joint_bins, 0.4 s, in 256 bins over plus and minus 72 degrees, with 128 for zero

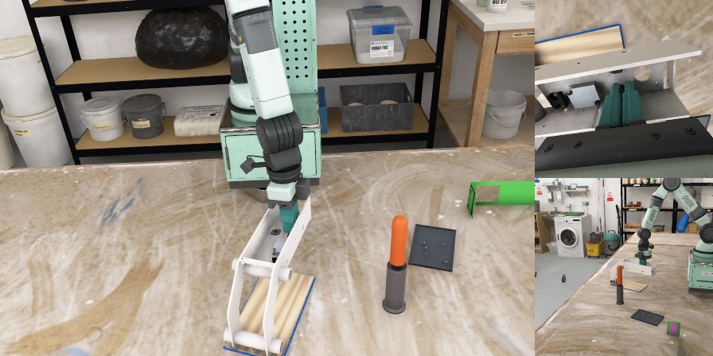R joints 0 35 13 125 -14 20 -49, 384 51 908, 2 5 -100, -95 30 0, 6. Camera 1247 88 1579, -84 -8 -54, -4 100 -8

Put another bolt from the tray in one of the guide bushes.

128 129 128 128 128 127 128 0
